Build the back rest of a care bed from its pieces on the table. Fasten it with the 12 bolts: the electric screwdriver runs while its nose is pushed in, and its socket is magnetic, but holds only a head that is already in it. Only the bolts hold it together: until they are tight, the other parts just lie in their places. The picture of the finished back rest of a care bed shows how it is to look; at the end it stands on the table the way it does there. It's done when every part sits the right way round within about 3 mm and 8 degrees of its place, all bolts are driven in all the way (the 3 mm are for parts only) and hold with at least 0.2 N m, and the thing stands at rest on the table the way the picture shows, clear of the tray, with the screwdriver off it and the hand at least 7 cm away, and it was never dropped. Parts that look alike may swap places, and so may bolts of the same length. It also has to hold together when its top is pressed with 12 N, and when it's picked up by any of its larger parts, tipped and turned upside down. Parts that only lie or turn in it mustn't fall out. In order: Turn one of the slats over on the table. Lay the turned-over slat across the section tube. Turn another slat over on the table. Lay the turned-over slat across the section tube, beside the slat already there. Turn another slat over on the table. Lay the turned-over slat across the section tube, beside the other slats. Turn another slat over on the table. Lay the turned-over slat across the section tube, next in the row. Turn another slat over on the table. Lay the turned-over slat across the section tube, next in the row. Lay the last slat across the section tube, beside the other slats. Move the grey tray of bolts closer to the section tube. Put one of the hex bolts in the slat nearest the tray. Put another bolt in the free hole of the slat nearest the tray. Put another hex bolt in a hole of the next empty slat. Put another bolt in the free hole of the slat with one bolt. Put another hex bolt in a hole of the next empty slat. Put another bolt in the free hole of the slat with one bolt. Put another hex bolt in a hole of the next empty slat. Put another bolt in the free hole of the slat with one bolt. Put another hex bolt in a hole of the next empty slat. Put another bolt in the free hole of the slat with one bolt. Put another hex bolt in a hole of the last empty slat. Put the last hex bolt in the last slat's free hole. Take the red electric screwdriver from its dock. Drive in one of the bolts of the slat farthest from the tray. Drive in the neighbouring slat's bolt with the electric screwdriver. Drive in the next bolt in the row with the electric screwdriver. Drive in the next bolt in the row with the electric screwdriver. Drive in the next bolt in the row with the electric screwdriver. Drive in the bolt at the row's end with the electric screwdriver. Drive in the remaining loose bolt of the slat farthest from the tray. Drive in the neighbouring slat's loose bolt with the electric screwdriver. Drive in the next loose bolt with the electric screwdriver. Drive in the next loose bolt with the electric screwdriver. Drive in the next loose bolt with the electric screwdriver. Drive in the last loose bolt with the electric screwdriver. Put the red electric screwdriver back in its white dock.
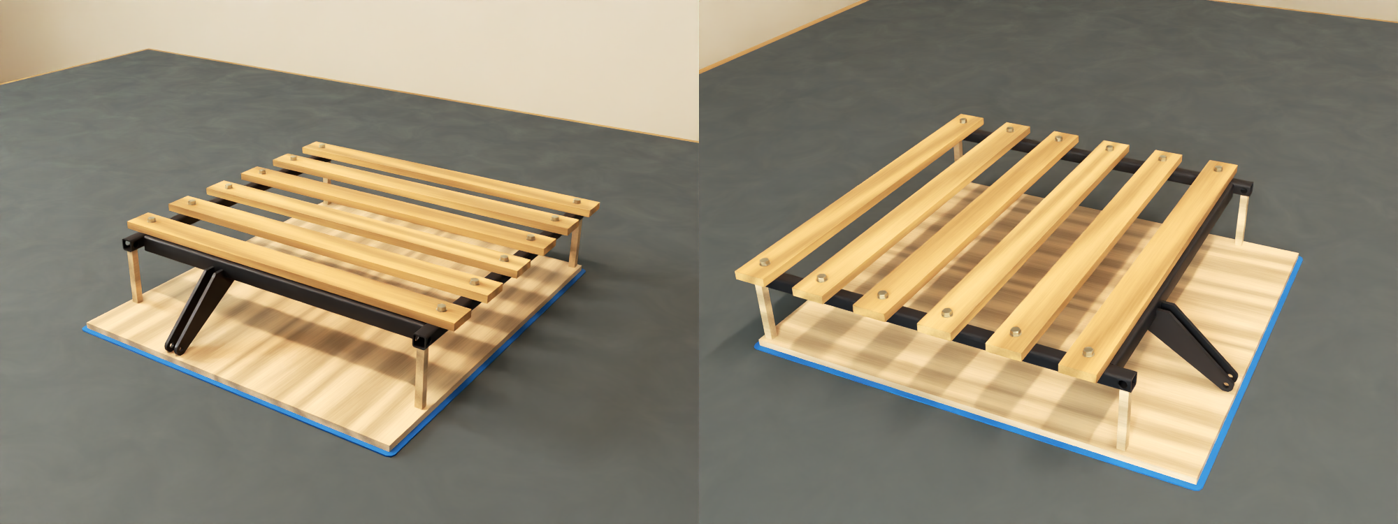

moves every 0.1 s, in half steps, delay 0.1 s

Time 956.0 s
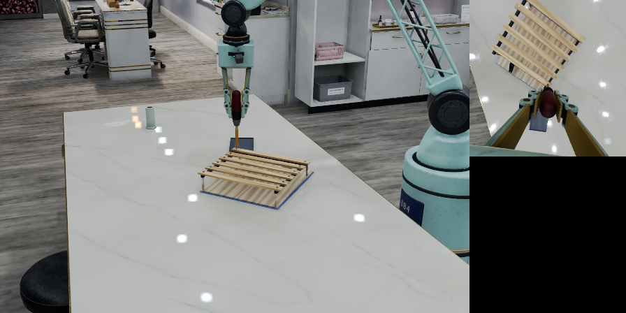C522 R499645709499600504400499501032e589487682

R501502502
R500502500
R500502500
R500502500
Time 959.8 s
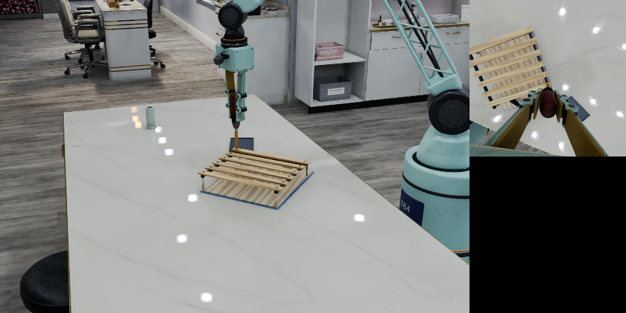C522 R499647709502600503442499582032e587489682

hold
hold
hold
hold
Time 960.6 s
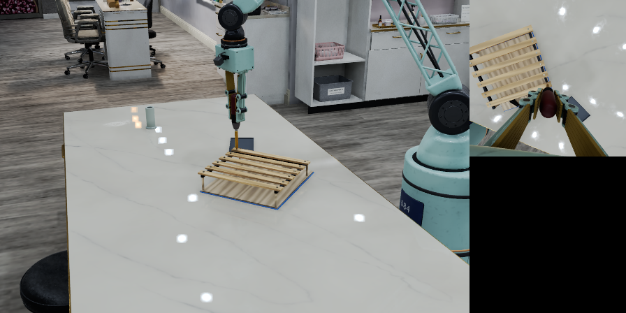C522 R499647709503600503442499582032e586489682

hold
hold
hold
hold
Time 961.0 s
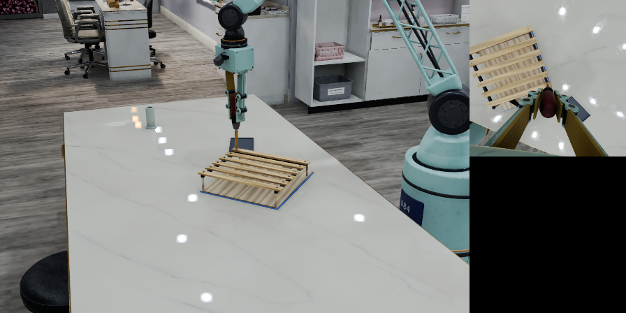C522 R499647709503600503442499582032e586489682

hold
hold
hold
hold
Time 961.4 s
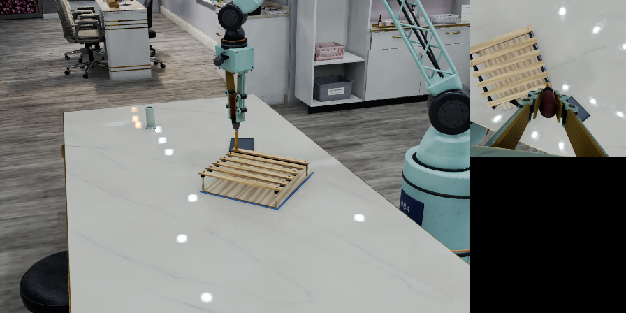C522 R499647709503600503442499582032e586489682

hold
hold
R502506499
hold
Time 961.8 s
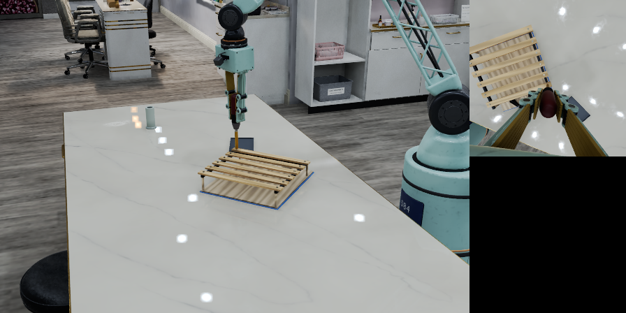C522 R499647709503600503442499582032e586489682

hold
hold
R501506502
hold
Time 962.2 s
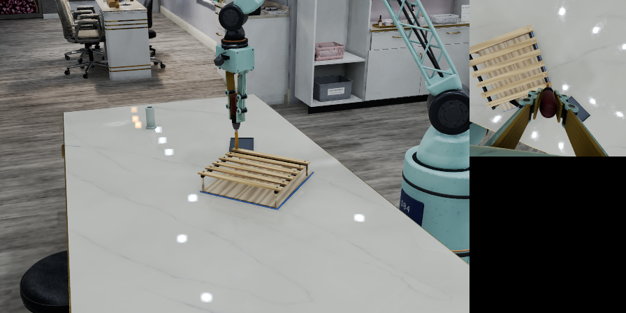C522 R499647709502600503442499582032e586489682

R500508500
hold
hold
R502506499
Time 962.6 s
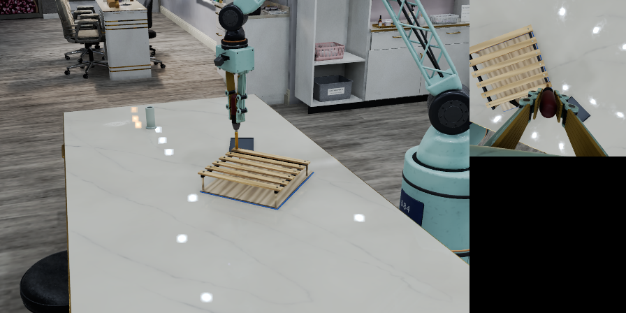C522 R499648709502600503442499582032e586489683

hold
hold
hold
hold
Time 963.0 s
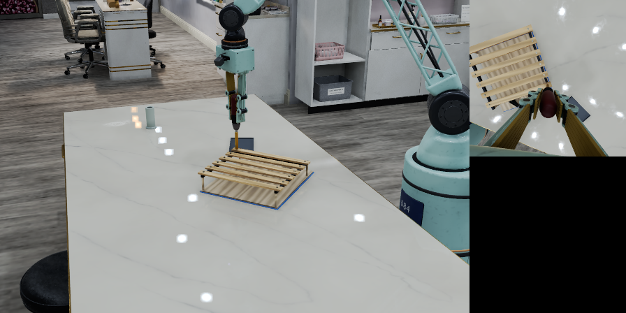C522 R499648709502600503442499582032e586489682

hold
R500508500
hold
hold
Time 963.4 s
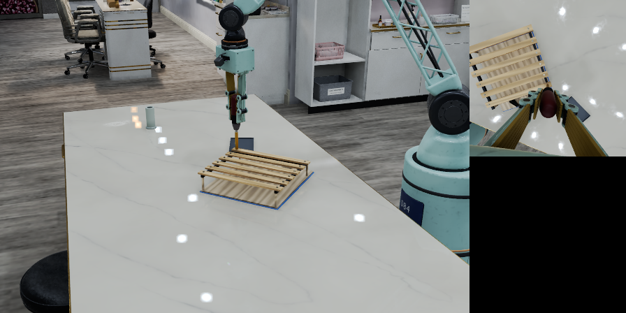C522 R499648709502600503441499581032e586489682

hold
hold
R502508499
hold
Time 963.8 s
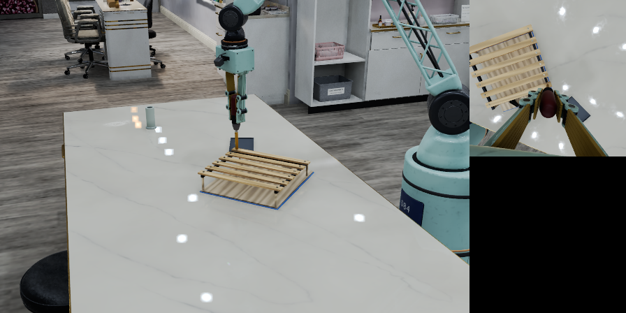C522 R499648709502600503442499582032e586489682

hold
hold
hold
R501506502
hold
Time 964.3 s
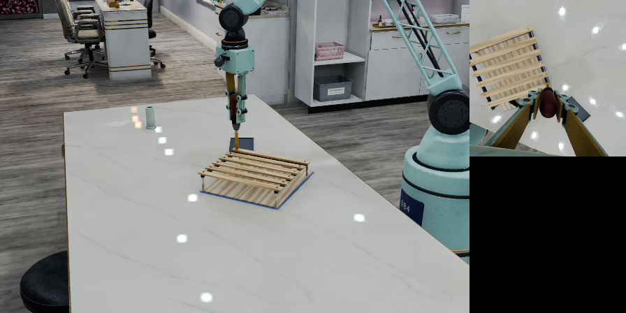C522 R499648709502600503442499582032e586489682

hold
R498502501
R498500501
R498500501
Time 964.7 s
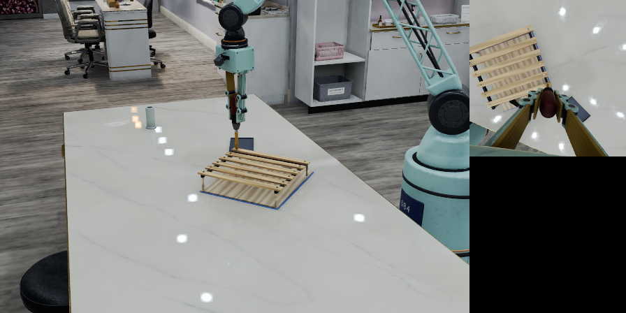C522 R499648709503600502442499582032e586489683

R500500500
hold
hold
hold
hold
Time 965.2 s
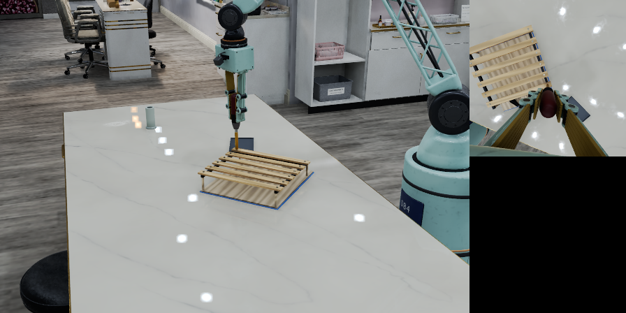C522 R499647709503600503442500582032e586489683

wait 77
R500500500
R500494500
R496482502
R494466506500498500500
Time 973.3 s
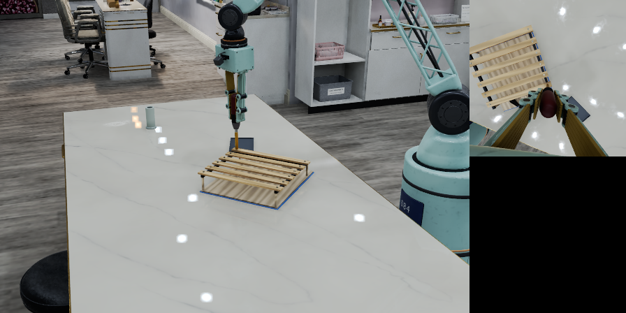C522 R499647709503600503442499582032e586489683

R486454512500494500500
R470450524500486500500
R449452537499480498500
R433462548499478498500
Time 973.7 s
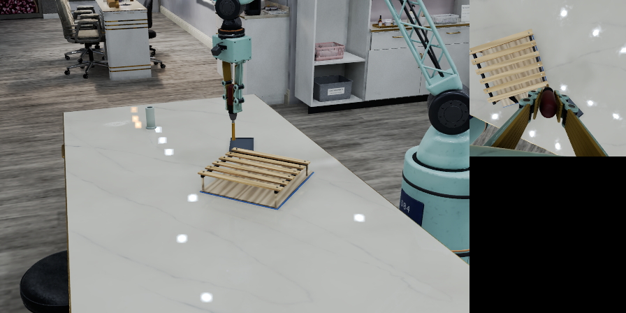C522 R496638712502600503438499578032e588488683

R425474550500478500500
R427488549501478502500
R439500543502480504500
R459508529502486504500
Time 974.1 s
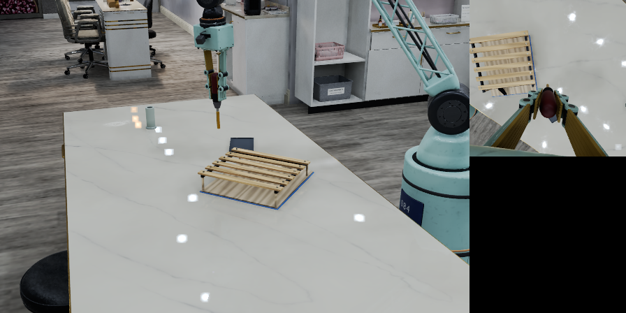C522 R480632723504600502425502566032e578495689

R478508514502492504500
R491504505
hold
hold
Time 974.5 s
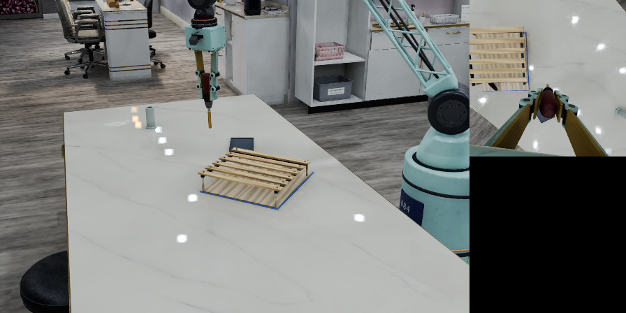C522 R474633727503600503420501561032e574499691

hold
hold
hold
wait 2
B500494500
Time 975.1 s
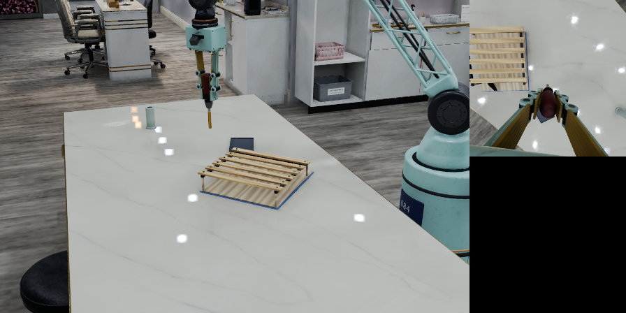C522 R474633727503600503420500561032e574499691

B500483500
B500470500
B499459500
B499451501
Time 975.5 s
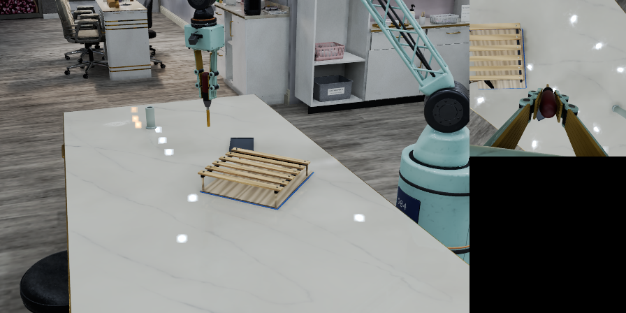C522 R472633733502600504420499561032e572498697

B500446501
B499442501
B499441500
B499443500
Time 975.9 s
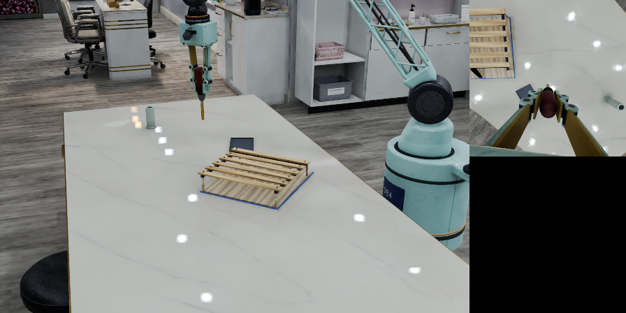C522 R465633755503600503420500560032e565499720

B499447500
B500454501
B500464501
B499475500
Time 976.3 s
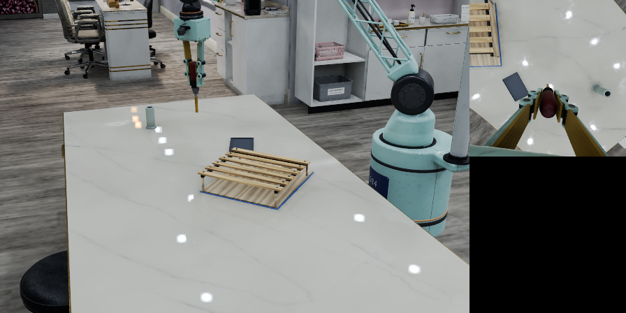C522 R458633778503600502420501560032e558499743

B499486500
hold
hold
hold
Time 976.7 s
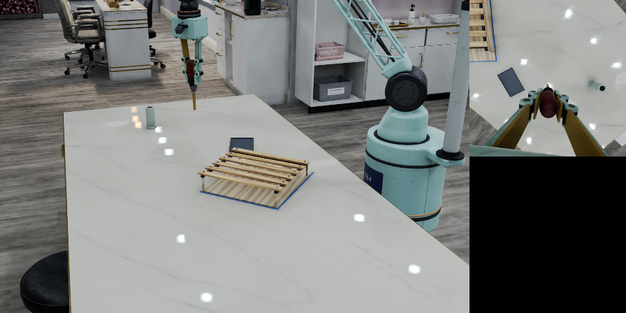C522 R456633785503600502420501560032e556499750

hold
hold
hold
hold
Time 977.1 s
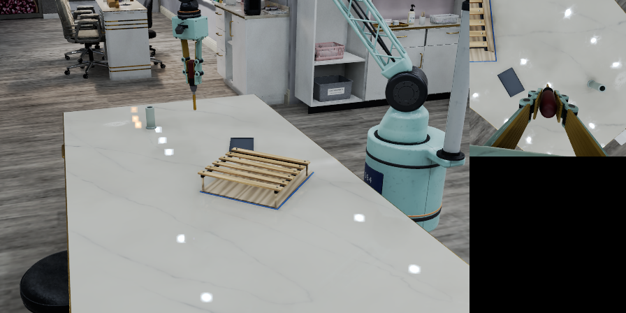C522 R456633785502600503420500560032e556499749

hold
hold
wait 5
R493490504500498500500
R483482511500492500500
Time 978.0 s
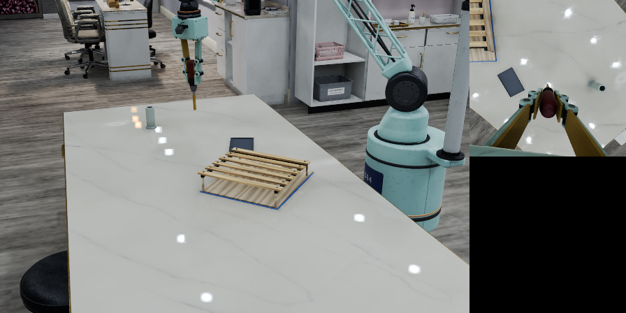C522 R456633785502600503420500560032e556499749

R464474526500486500500
R444472540500480500500
R426472548500474500500
R415476553501472502500
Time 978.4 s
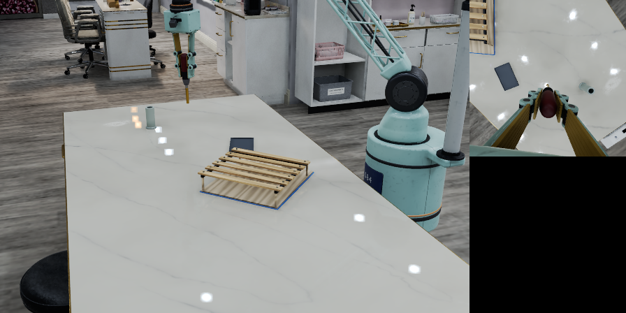C522 R447627791503600503413501549032e551503752

R412484555502472504500
R414494556502472504500
R415504558503472505500
R416512560503474505500
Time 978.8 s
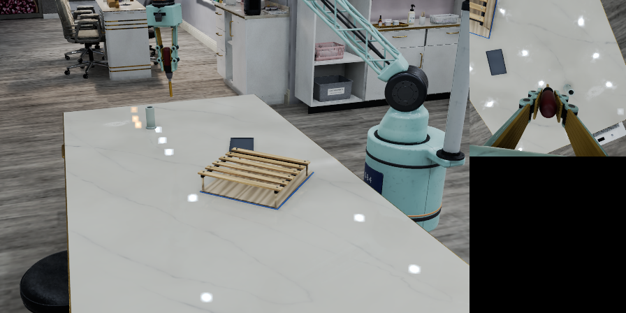C522 R428624804503600503404502529032e537518760

R420518558500474504500
R424526553502474504500
R436538546503478505500
R450550534503482505500
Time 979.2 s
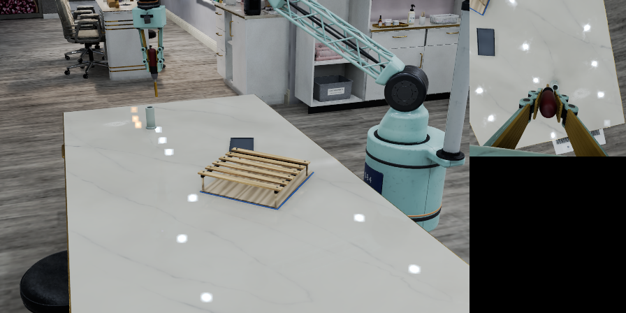C522 R411629816502600503400501509032e521541769

R467558523502488504500
R482558512
R494556506
R499552503
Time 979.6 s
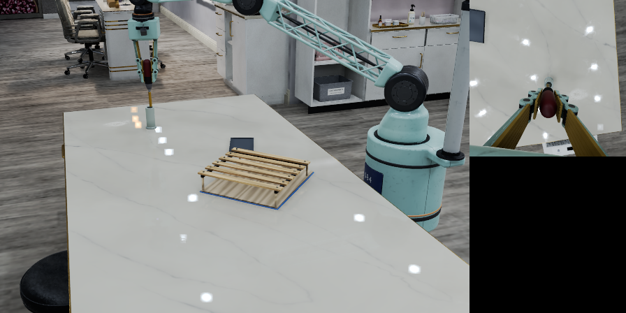C522 R405641820501600504400500502032e514555773

R501550502
R502550499
R500550500
R498546501
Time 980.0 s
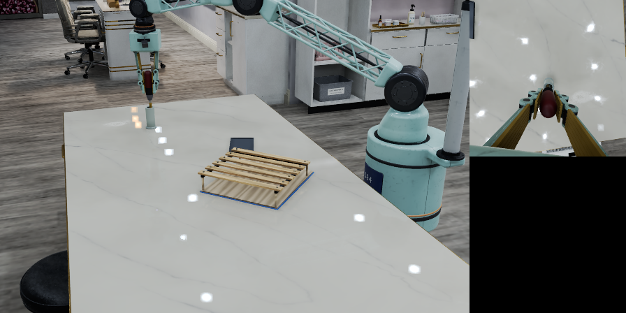C522 R405653820500600504400500502032e514556773

R499538503
R501526502
R501516502
R500512500
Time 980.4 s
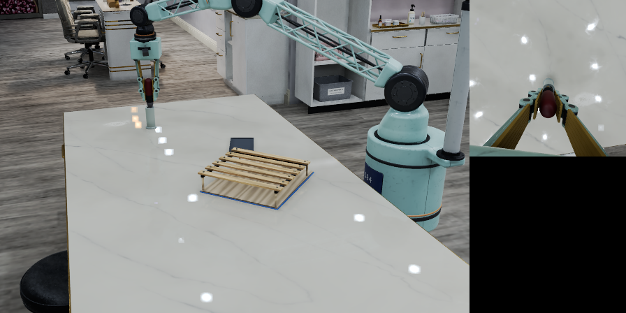C522 R405660821499600504400499502032e513558774

R500514500
R500516500
R501518502
hold
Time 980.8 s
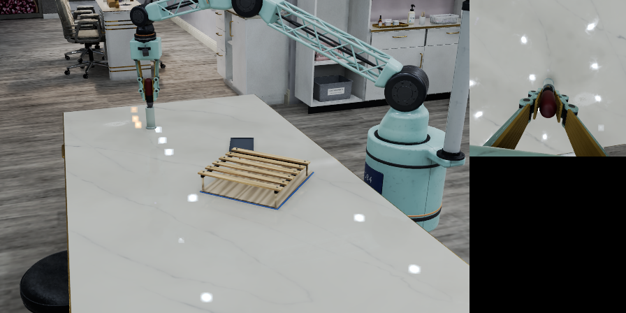C522 R405660821499600504400499502032e513558774

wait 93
R500518500
hold
hold
hold
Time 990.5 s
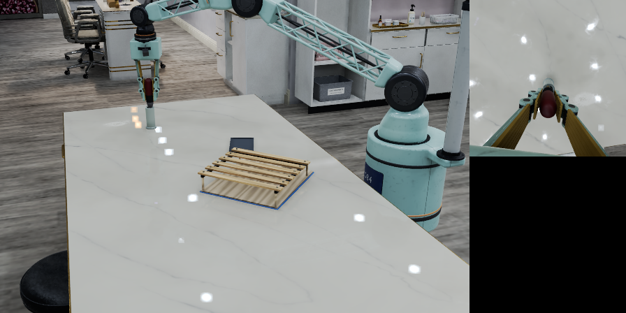C522 R405660821500600504400499502032e513558774

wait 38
R500514500
R500512500
R500508500
R500504500
R500500500
R500498500
R502496499
hold
hold
hold
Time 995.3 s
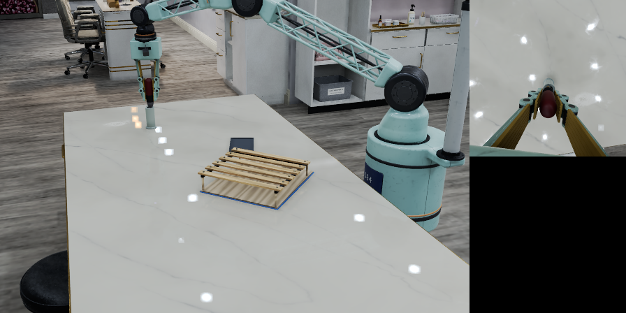C522 R405660821499600504400499502032e514557774

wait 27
R497498499
hold
R497498499
R497498499
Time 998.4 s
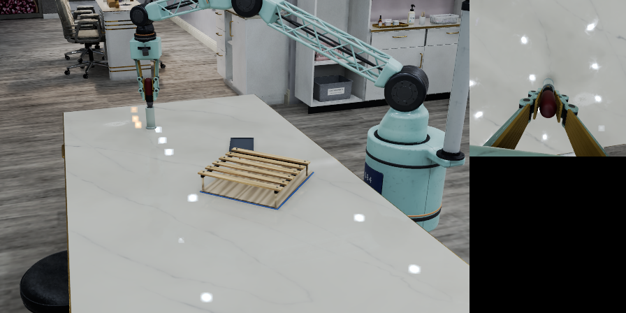C522 R405660821500600504400499502032e513557774

R496498497
R496500497
R499502498
R500504500
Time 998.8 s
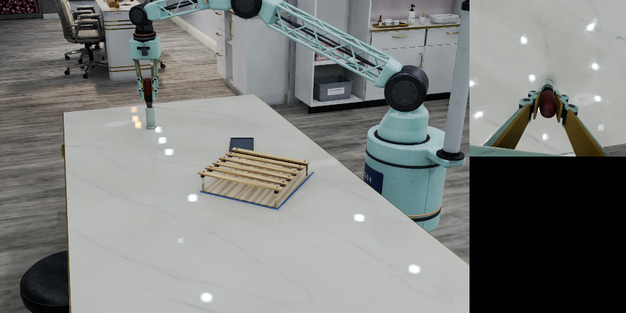C522 R404660820500600504400499502032e513559774

R500502500
R502502499
R502502499
R500502500
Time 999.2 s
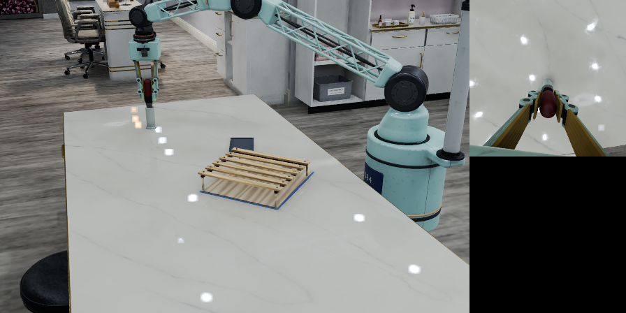C522 R404661820500600504400500502032e513559774

R498502501
R498504501
hold
R500502500
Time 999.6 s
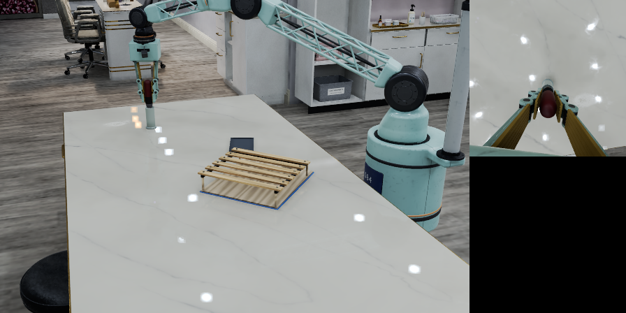C522 R404662820500600504400500502032e512560774

hold
hold
hold
hold
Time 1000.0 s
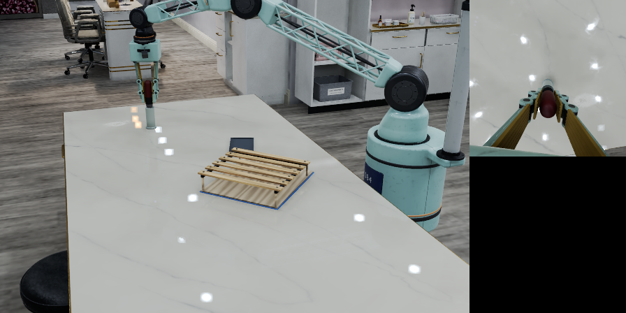C522 R404662820500600504400500502032e513559774

hold
hold
hold
hold
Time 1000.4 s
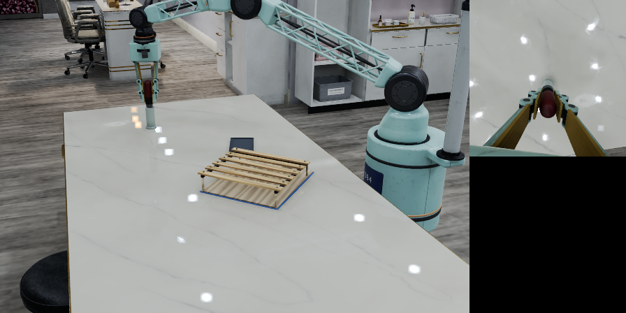C522 R404662820500600504400500502032e512559774

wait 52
R500502500501500502520
hold
hold
hold
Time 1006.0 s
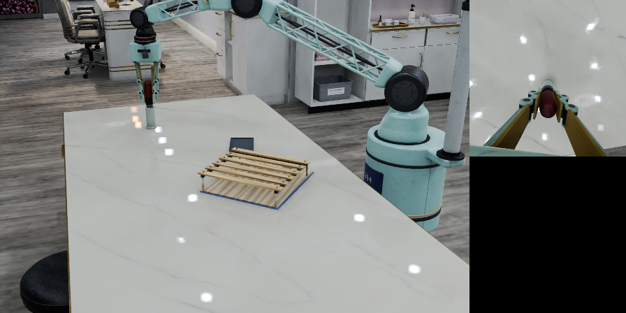C522 R404663820499600504400499502032e513558774

hold
hold
hold
hold
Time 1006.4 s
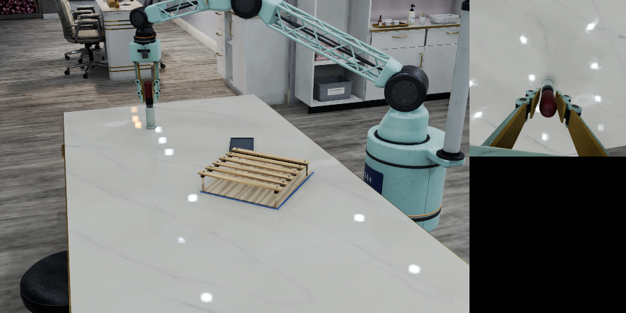C522 R404663820499600504400499502050e513558774

R500498500
R500490500
R501480502
R500462504
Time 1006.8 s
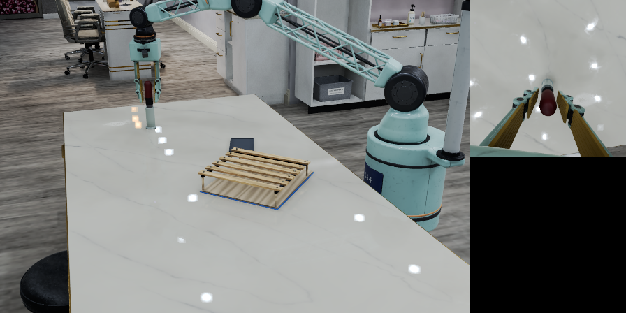C522 R404661820499600504400499502052e513558774

R500444504
R501424502
R498412501
R500408500499500498500
